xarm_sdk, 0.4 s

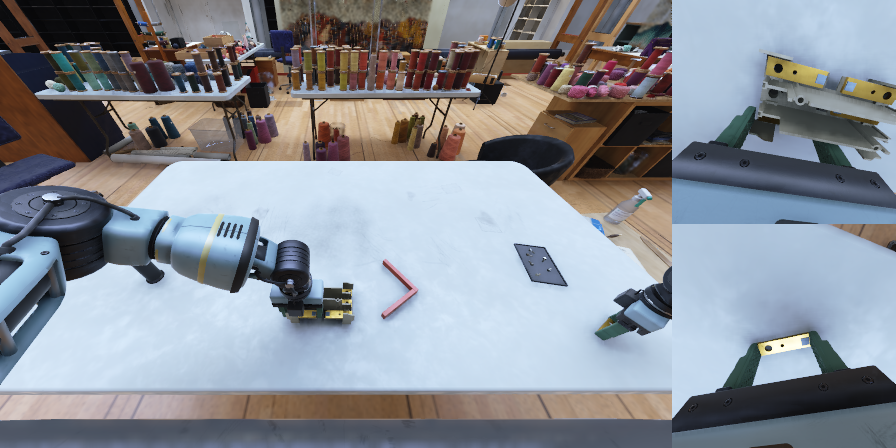R 391 -697 12, 0 0 -100, -49 87 0, 67. L 418 85 39, 0 1 -100, -2 -100 -1, 76. Base. Head 0 45. Camera 174 1 599, 71 0 -71, 0 -100 0
right.set_servo_cartesian([390.7, -696.9, 12.0, -180.0, 0.0, -150.5])
right.set_gripper_position(520)
left.set_servo_cartesian([417.6, 85.5, 38.6, -179.6, 0.0, -1.3])
left.set_gripper_position(591)
base.move(0.0, 0.0, 0.0)
head.move(0.0, 45.1)

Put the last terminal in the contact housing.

right.set_servo_cartesian([390.6, -697.0, 10.5, -179.9, 0.0, -150.5])
right.set_gripper_position(443)
left.set_servo_cartesian([418.1, 87.0, 93.1, -179.5, 0.2, -1.3])
base.move(-0.1, 0.1, 0.0)
head.move(-0.1, 45.1)
